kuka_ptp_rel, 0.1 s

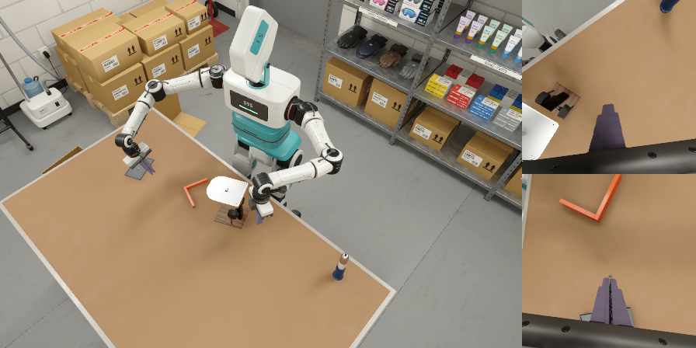R joints 80 49 -92 64 -80 88 114, 499 -364 93, -21 16 -96, 96 -16 -23, 2. L joints 100 50 -91 82 -83 96 0, 528 309 265, 2 -4 -100, 54 84 -2, 0. Torso joints 378. Base. Camera 1201 757 1615, -51 -34 -79, -55 84 0

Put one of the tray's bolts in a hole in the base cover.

R: PTP_REL {A1 0.03, A2 -1.01, A3 0.51, A4 -0.05, A5 2.80, A6 -0.08, A7 -1.76}
R: GRIP(0.0)
L: PTP_REL {A1 0.94, A2 -2.11, A3 -1.07, A4 0.95, A5 1.03, A6 -0.86, A7 0.77}
L: GRIP(0.8)
